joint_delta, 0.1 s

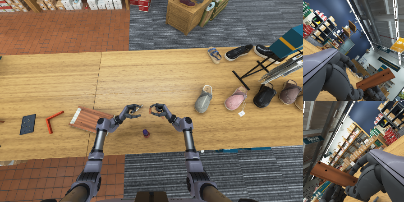R joints -4 -1 84 105 -56 -27, 433 -3 928, 0 100 0, 98 0 21, 12, tips 15 27 124, 22 65 125, 5 45 63, -12 43 55, -28 40 51. L joints -4 11 82 119 -60 -32, 423 85 928, -1 -100 0, -97 1 -26, 26, tips 15 -18 124, 23 -74 126, 5 -43 74, -11 -40 66, -27 -38 60. Torso joints 558. Base. Head 0 69. Camera 216 0 1645, 36 0 -93, 0 -100 0

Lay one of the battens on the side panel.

R500500500500500500488t502513497i499488496m500500500r500500500l500500500 L480450560430531550500t500500500i501500500m500500499r500500499l500500499 B500500500
